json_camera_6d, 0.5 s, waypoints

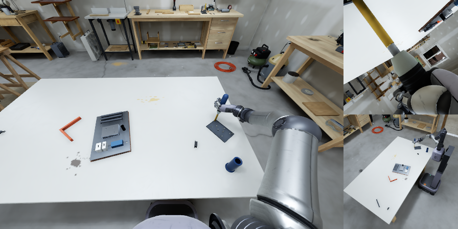R 294 -82 729, -11 -71 70, -98 19 4, 0, tips 14 56 98, 17 60 104, 4 31 101, -10 43 100. Base. Head 0 50. Camera 1406, 0 -65 -76
{"arm": {"position": [0.294, -0.082, 0.729], "rotation": [0.166, 0.680, 0.714, -0.980, 0.194, 0.043], "gripper": 0.000, "thumb": [0.014, 0.056, 0.098], "index": [0.017, 0.060, 0.104], "middle": [0.004, 0.031, 0.101], "ring": [-0.010, 0.043, 0.100]}, "base": [0.000, 0.000, 0.000], "head": [-0.001, 0.866]}

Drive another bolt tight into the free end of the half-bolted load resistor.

{"arm": {"position": [0.297, -0.084, 0.731], "rotation": [0.168, 0.679, 0.715, -0.980, 0.194, 0.045], "gripper": 0.000, "thumb": [0.016, 0.066, 0.092], "index": [0.017, 0.052, 0.103], "middle": [0.004, 0.029, 0.100], "ring": [-0.010, 0.044, 0.100]}, "base": [0.000, 0.000, 0.000], "head": [0.000, 0.866]}
